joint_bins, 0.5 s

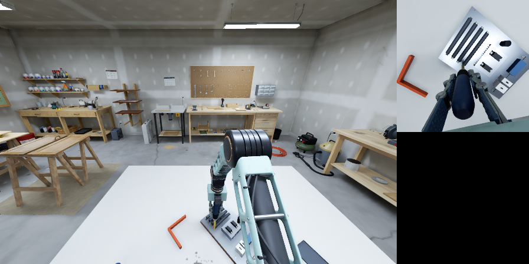R joints -5 42 0 101 0 36 4, 532 39 154, 1 0 -100, 0 -100 0, 29. Torso joints 436. Base. Camera 11 135 851, 93 0 -37, 0 -100 0

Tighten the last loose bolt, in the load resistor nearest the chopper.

128 125 128 129 128 131 128 28 128 128 128 128
